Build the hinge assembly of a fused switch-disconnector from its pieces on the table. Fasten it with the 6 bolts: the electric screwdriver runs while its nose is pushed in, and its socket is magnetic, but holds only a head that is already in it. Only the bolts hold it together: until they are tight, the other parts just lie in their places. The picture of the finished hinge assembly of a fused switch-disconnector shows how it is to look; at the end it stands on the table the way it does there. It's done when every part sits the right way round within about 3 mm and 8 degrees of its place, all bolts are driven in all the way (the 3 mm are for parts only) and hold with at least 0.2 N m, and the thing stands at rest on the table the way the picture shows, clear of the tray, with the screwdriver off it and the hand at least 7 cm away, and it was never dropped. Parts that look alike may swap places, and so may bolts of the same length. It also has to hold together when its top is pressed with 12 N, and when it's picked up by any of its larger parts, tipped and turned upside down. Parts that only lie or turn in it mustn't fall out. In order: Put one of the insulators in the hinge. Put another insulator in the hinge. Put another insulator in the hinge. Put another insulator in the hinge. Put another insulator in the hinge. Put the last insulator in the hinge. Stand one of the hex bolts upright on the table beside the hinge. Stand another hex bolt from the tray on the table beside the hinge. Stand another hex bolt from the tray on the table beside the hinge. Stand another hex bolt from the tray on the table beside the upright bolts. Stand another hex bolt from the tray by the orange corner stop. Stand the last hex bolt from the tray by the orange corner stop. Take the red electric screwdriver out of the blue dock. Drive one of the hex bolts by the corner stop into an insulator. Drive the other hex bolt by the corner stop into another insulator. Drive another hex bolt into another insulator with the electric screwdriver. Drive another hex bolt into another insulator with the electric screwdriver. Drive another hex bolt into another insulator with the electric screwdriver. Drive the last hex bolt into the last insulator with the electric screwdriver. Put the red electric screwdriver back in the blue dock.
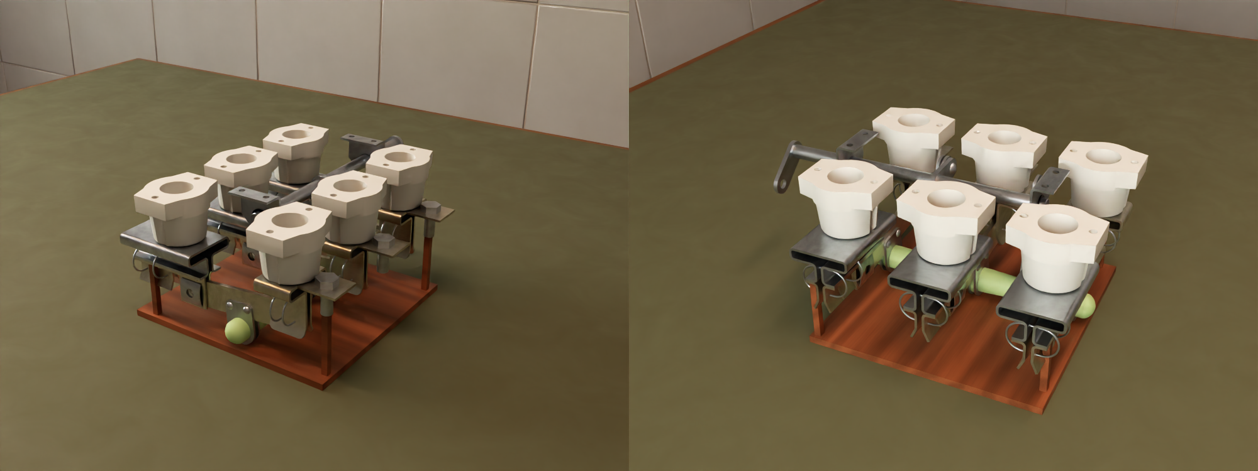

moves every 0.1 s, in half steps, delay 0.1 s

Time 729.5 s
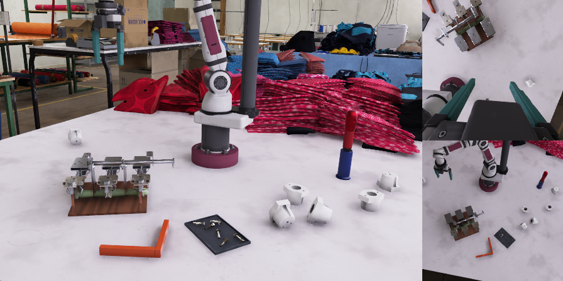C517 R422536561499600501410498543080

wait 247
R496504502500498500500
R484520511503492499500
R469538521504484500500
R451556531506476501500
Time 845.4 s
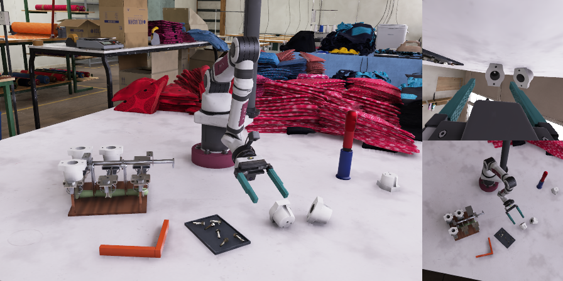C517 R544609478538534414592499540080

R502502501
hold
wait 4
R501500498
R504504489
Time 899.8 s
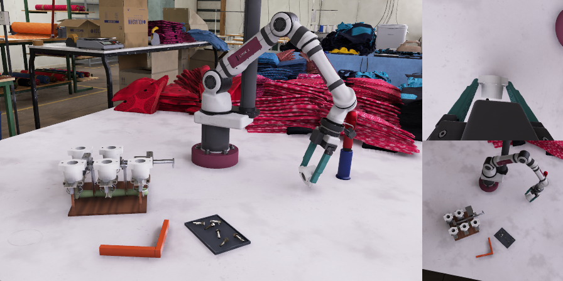C517 R575612525464593506476485596063

R411506517488498556500
R423506517489498549500
R446510512493500535500
R470514508497500521500
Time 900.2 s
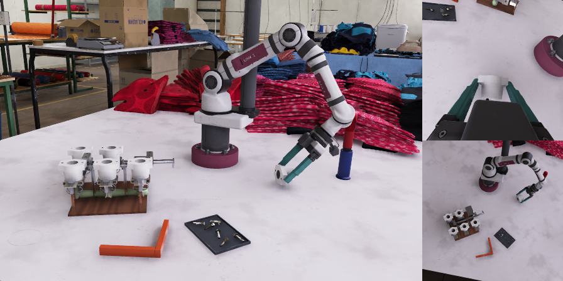C517 R557613528432573499481484597063

R486516503
R496516502501500503517
R499512502500500500500
hold
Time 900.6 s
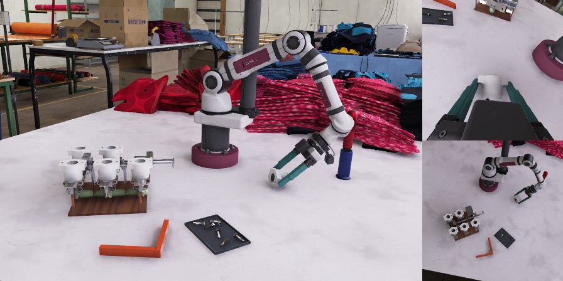C517 R555617529427569498482484597064

hold
hold
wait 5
R500500500500500496500
R498498499503504479500
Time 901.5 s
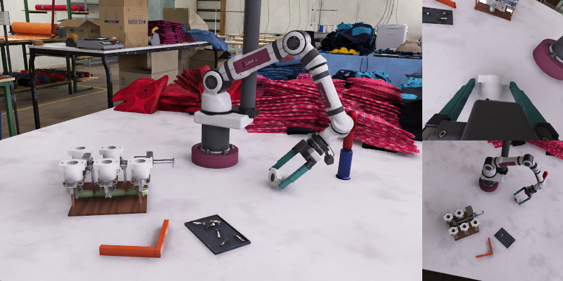C517 R555617529428569498482484597080

R497494498508508463500
R497494498511508451500
R495496497512508444500
R495494497510510443500
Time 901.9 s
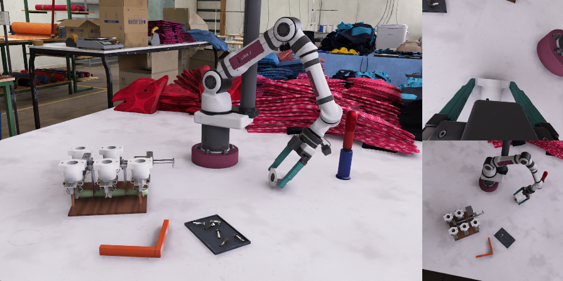C517 R554616529447585505482483597080

R494492499512510444500
R494494499512510444500
R496496500510510448500
R497496498509508454500
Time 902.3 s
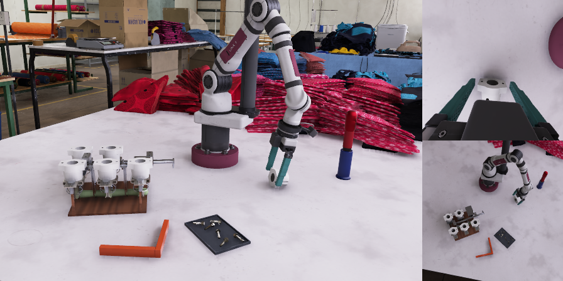C517 R553615528487598515481483597080

R497496498508506458500
R497496498509506461500
R497498498508506463500
R496498500507506460500
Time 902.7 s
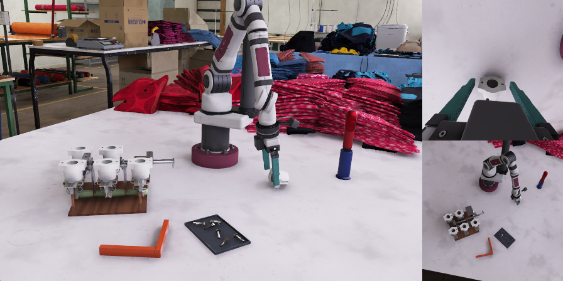C517 R552614528520596521481482597080

R496496500508506456500
R497496498509508450500
R497496498511508446500
R495496497510508443500
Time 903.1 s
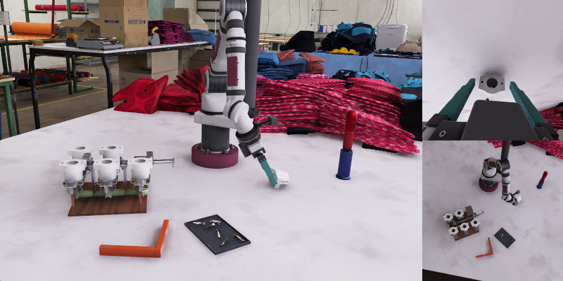C517 R551613528551582525481482597080

R495496497509510445500
R496496500509508454500
R497498501507506465500
R497500501504502481500
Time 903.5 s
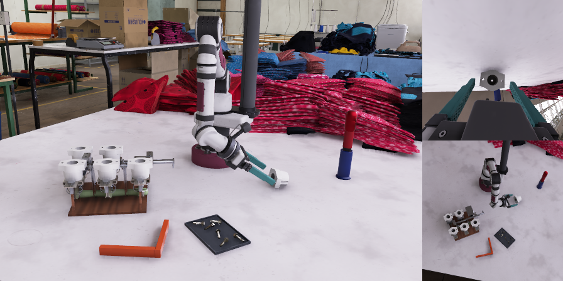C517 R550611527582551526481483597080

hold
R500500500500500500500
hold
hold
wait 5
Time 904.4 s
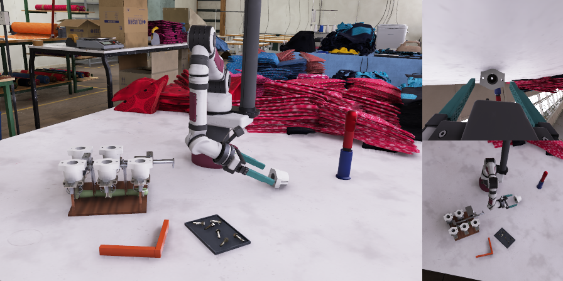C517 R549611527585546526480483597080

R503502502
R518508506
R530516508
R531518507498502499500
R525514505
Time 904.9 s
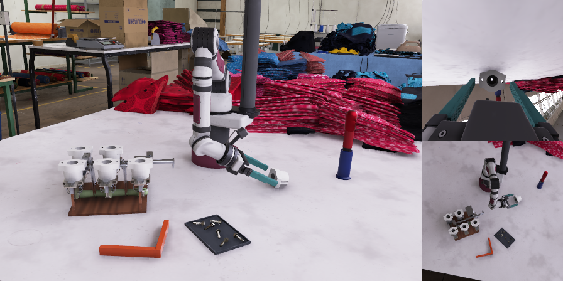C517 R553613528585546526480483596080

R514508504
hold
R500500500
R500500500500500500470
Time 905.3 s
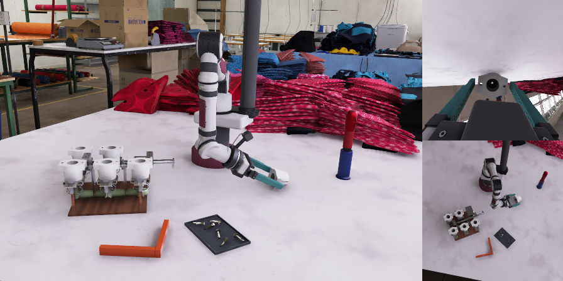C517 R556615529585546525481483597080

hold
hold
hold
hold
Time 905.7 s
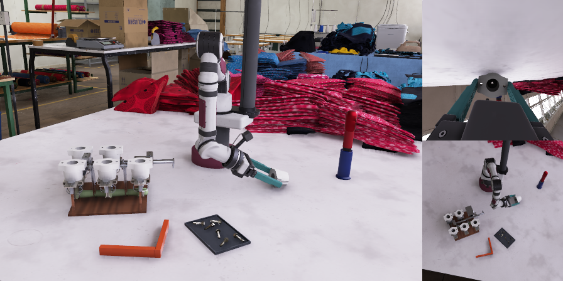C517 R556615529585546525481483597064

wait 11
R498488499499500502500
R498466496
R483446485492492505500
R461436468482480510500
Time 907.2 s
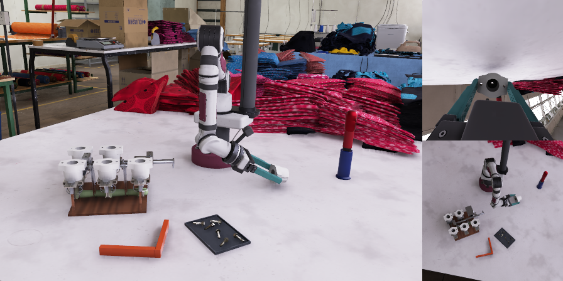C517 R556610528584548525481484597063

R440440455473470514500
R426448452469466517500
R420454455465464519500
R418458458464462521500
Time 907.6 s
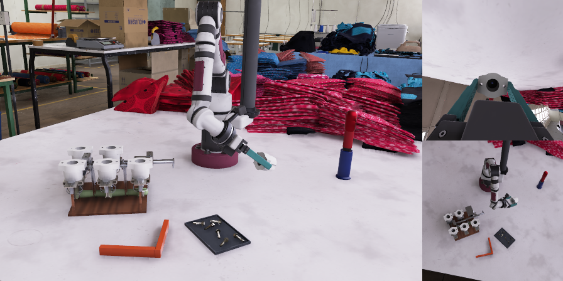C517 R542598519572563530461501592063

R414460461464462521500
R409462465466462522500
R405464472466464522500
R402466477464464521500
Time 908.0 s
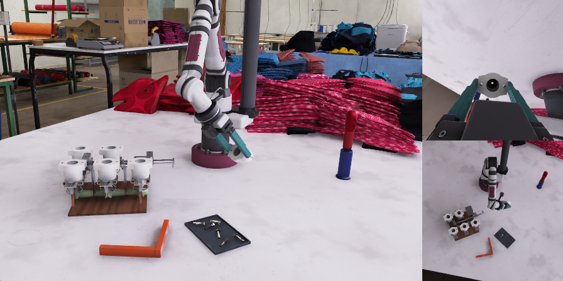C517 R523589512553580528436515576063

R400466480463462522500
R397466485465462523500
R396466492466464522500
R397466497466464522500
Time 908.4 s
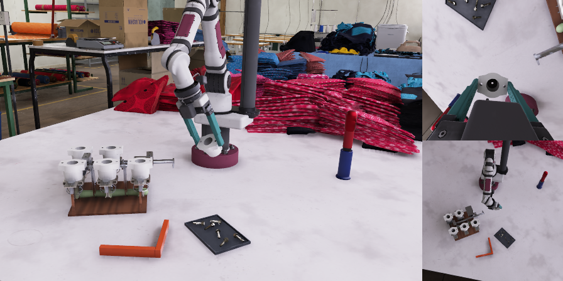C517 R501582508533593516416522550063

R398466503467464525500
R399466510467464525500
R398468519466464522500
R398470523466464522500
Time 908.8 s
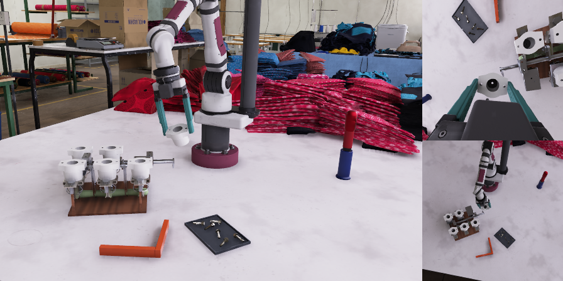C517 R479575510516599497404517521063

R400474527468464523500
R406478533468466523500
R425498532474472520500
R452530523485482514500
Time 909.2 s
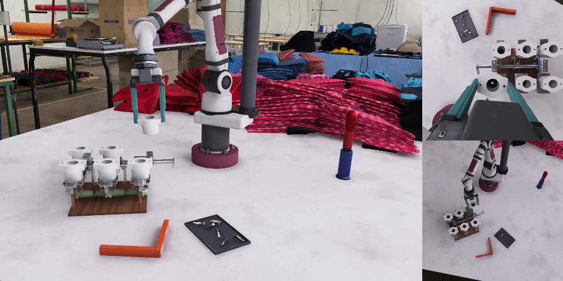C517 R458570516506597475400504493063

R477554512493490508500
R490564506
R497560501
R498550499
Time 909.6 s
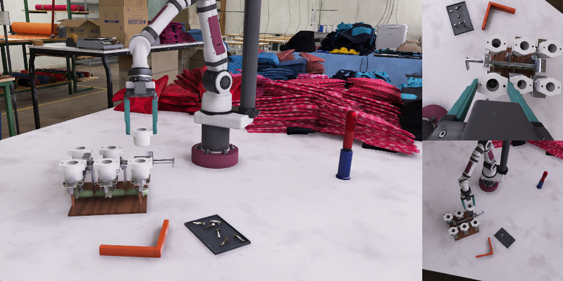C517 R454582518503596471401499487063

R498532499
hold
R500502500
hold
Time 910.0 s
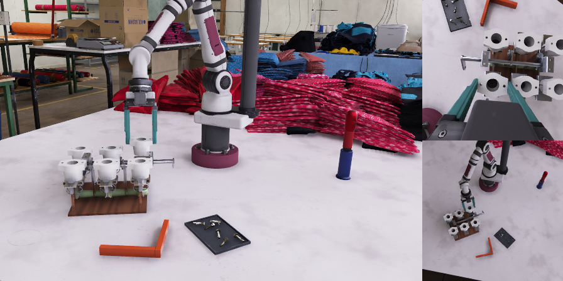C517 R453587517503596471401499487063

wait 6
R500504500
R502514501
R502524501
R500522500
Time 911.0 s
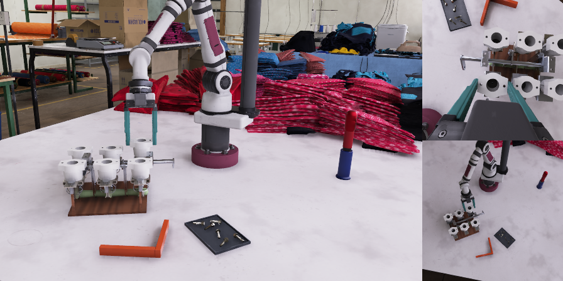C517 R454589518503596471401499487063

R500516500
R499512502
R499510502
R499508502
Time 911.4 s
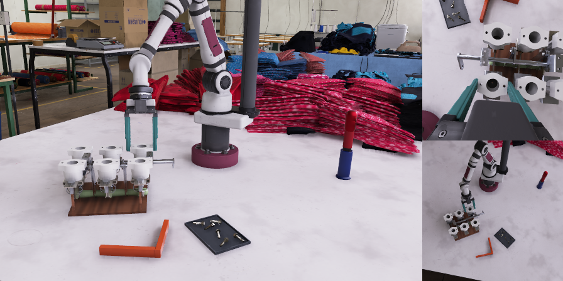C517 R454593518503596471401499487063

R502506501500500500500
hold
R502504501
hold
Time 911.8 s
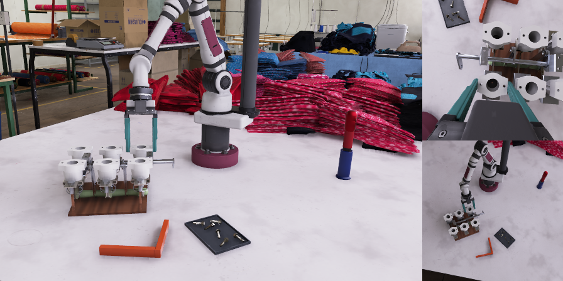C517 R453593518502595470401498487063

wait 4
R502504501501500498514
R502504501501500498510
hold
hold
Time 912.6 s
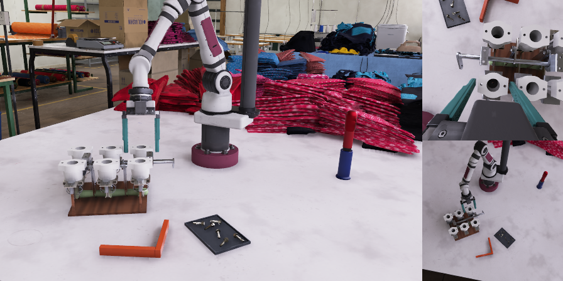C517 R454594518503595470401499487077

hold
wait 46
R500496500
R500476500
R501452498
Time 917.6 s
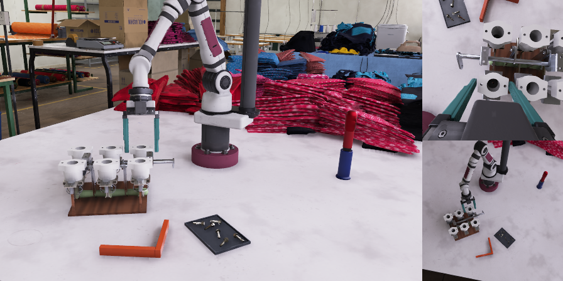C517 R454593518503595470401499487073

R502432489502500501500
R504424477504500500505
R517438452509502501500
R534460427513502501503
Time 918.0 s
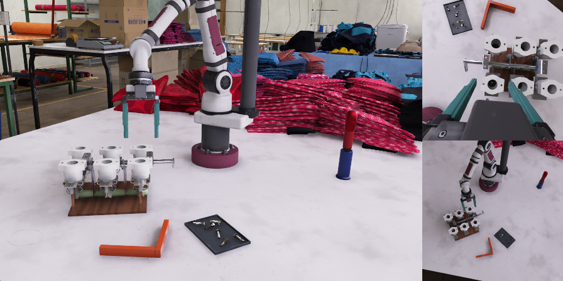C517 R454580516502596472401498487073

R547482416516502500500
R556498417516502500500
R558512418513502501500
R558520418513502501503
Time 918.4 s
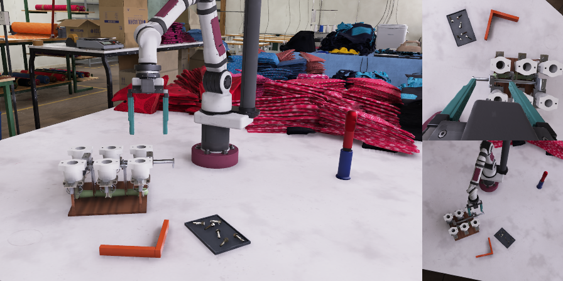C517 R465575497500599485401498489076

R562528418512502500500
R563534421512500500504
R565536427512500500500
R569538431510502499500
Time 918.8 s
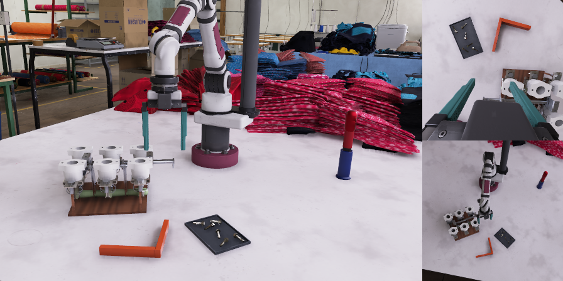C517 R476580482499600495401498490080

R570542437509502501500
R571546440509500501500
R575552444509500501500
R575558449509502501500
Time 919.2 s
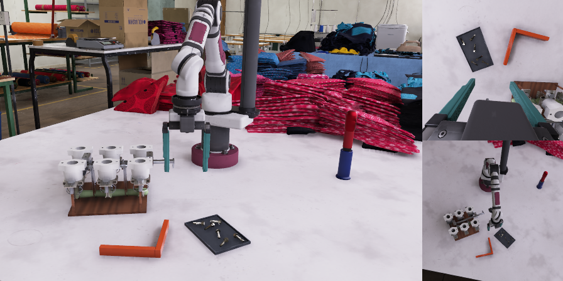C517 R491589468498600504400498491080

R571558454507502500500
R565554457505502499500
R550544467503500499500
R534532478501500498500
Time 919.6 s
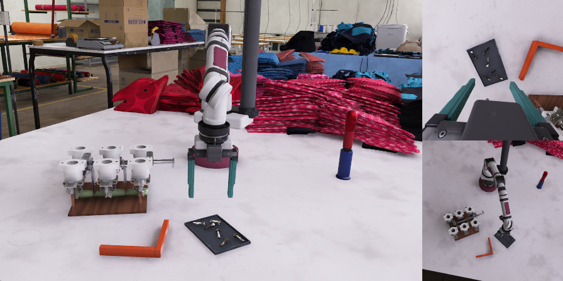C517 R506600459497599512400498492080

R518518490
hold
hold
hold
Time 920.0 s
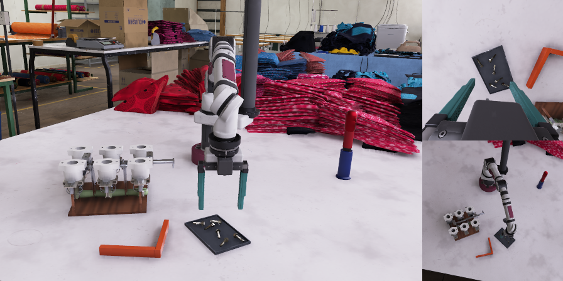C517 R510604456497599512400498492080

hold
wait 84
R498504499497500501483
R498510499491500499500
R498514499487500499466
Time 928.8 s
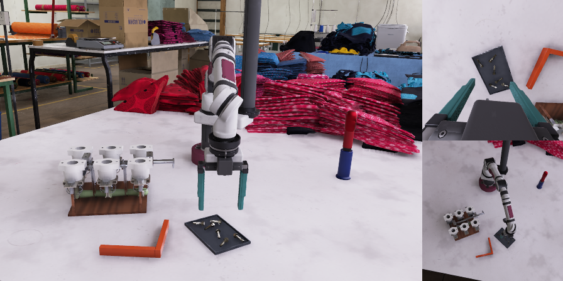C517 R510605456498599511400498492080

R497516501485500498500
R497514501483500497471
R497514501482500499500
R498518499482500499489
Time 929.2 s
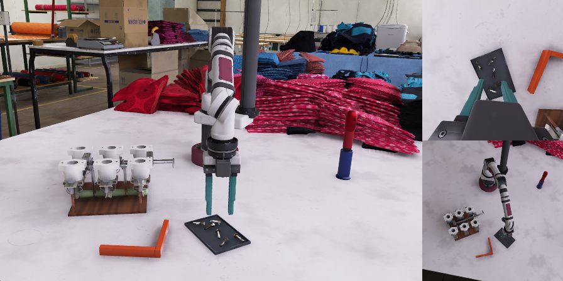C517 R509608456499600500400499492032

R497522498478498498500
R497526498478500498500
R497528501482500499500
R500520500488500500500
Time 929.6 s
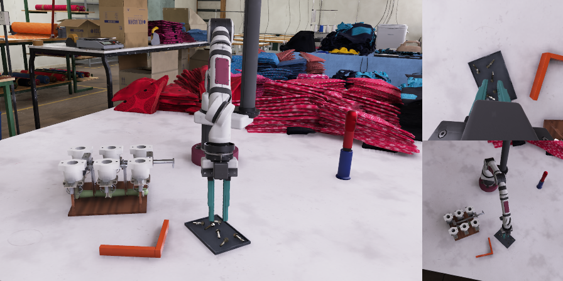C517 R509613455500599485400499492021

R500508500496500500500
hold
R500500500
hold
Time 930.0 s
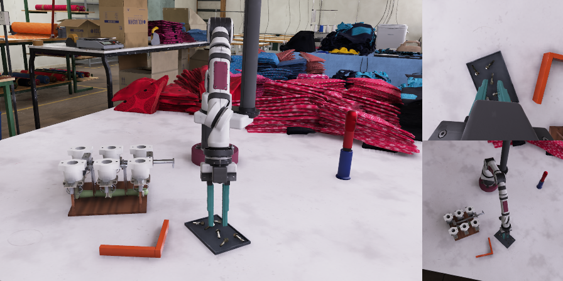C517 R509616455501598480400499492021

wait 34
R500502500
R501510498
R502518497
R501518498
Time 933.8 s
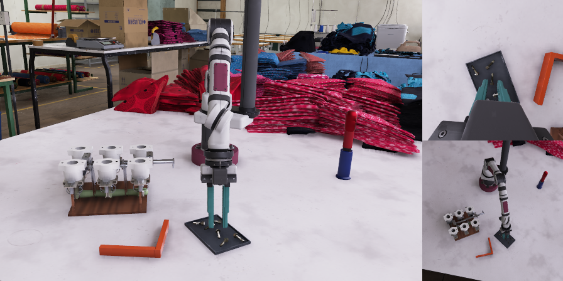C517 R509617455501598480400499492021

R500514500
R500512500
R501510498
R501506498
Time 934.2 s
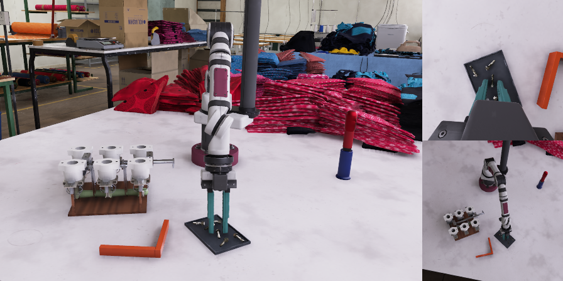C517 R509621455501598480400499492021

hold
hold
R499500502500498500479
hold
hold
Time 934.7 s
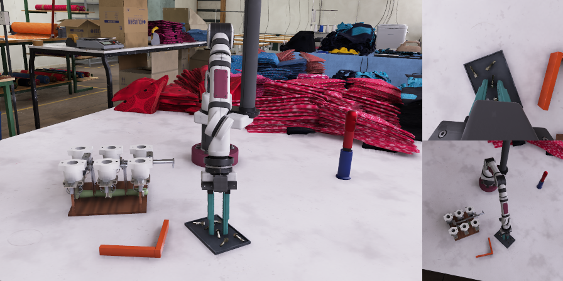C517 R509621455501598480400499491021

hold
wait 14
R500498500
R501480498
R500460500
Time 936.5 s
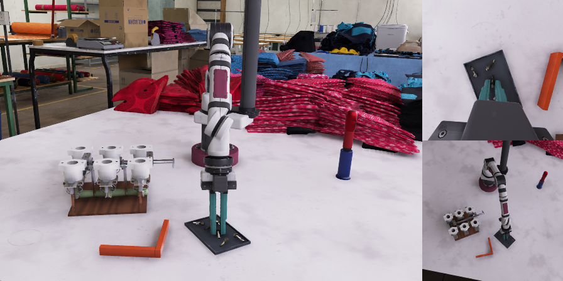C517 R509621455501598480400499491011

R495450516510496506500
R488452532523490512500
R481468547535484519500
R475486557542480523500
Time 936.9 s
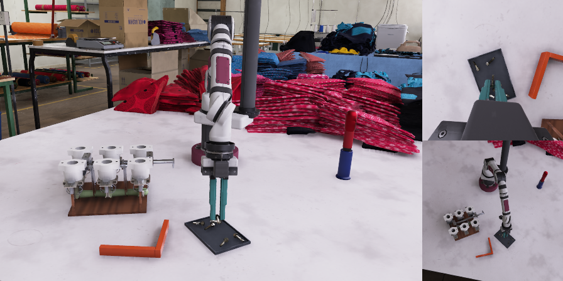C517 R508611458497599487401496487011

R475496562546478525500
R477498563547478526500
R477500563547478526500
R477500563548478524500
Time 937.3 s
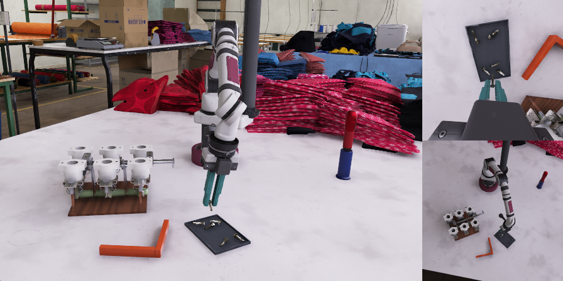C517 R503609471480597517406486469011

R478502564549476527500
R478504564549476527500
R480504560547478526500
R481506559547478526500
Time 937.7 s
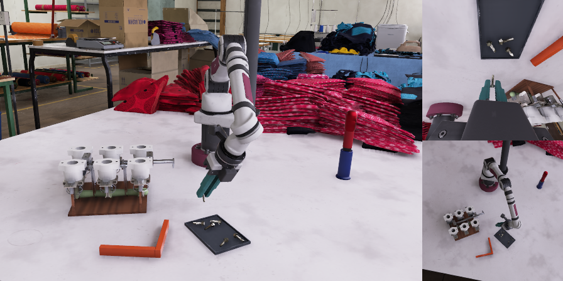C517 R498609484458580543416484448011

R483508560547478526500
R485512556546478525500
R487516550542480523500
R487520541537482520500
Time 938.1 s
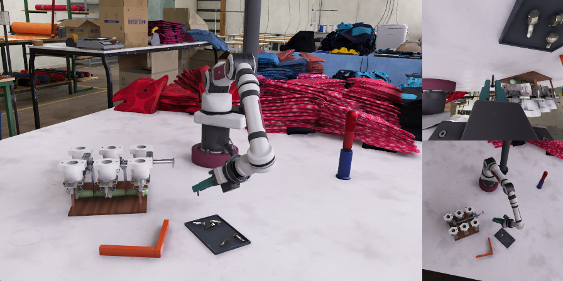C517 R494610497437553557429491430011

R492524525525488513500
R497526510
R499522502
R499514502
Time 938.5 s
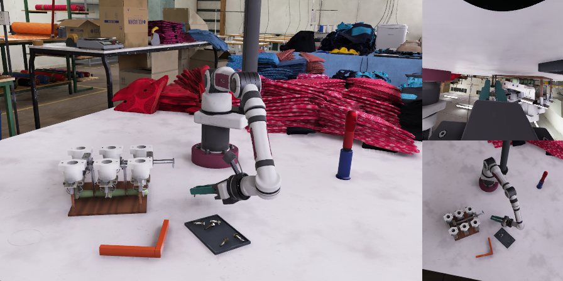C517 R492615502428535559436498423011

R498508499
hold
hold
hold
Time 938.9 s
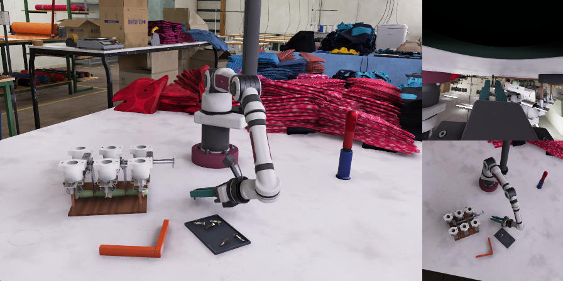C517 R492616502428535560436498423011

hold
R500504500498500499514
hold
hold
hold
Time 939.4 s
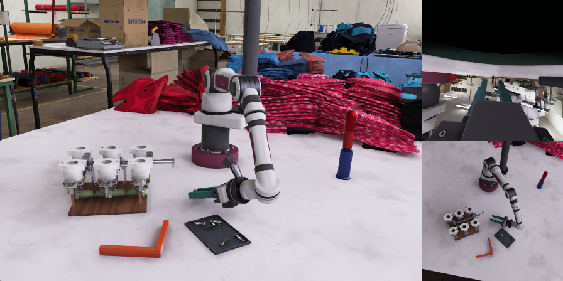C517 R492617502428535560436498423025

hold
hold
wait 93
R502496497
R511488490
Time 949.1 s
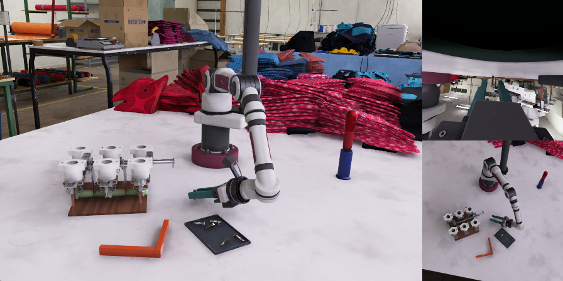C517 R492617502428535559436498423025

R517476482500498500500
R515464474499496497500
R512462461496490491503
R507482434491478483500
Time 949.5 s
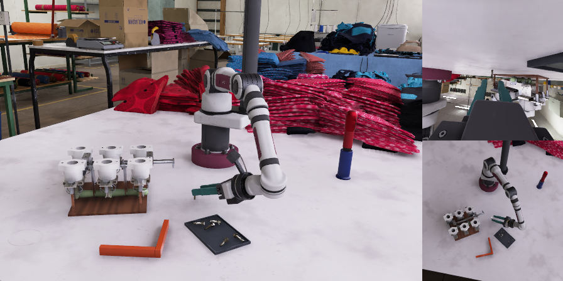C517 R495612499427536558437498422025

R506504411488468477496
R510514401488464474500
R516514403488464474500
R519512409487468476500
